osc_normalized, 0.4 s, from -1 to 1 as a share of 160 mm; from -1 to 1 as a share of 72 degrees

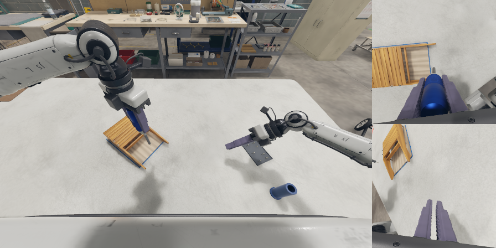R 418 -201 93, -1 71 -71, 29 -67 -68, 9. L 410 160 261, 0 -1 -100, -53 -85 0, 37. Base. Head 0 52. Camera 146 0 610, 62 0 -79, 0 -100 0

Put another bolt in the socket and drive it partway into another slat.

[0.117, -0.296, -0.060, -0.175, 0.230, -0.296, 0.85, 0.097, 0.405, -0.051, 0.002, 0.001, 0.129, 1.00, 0.000, 0.000, 0.000, 0.000, 0.000]
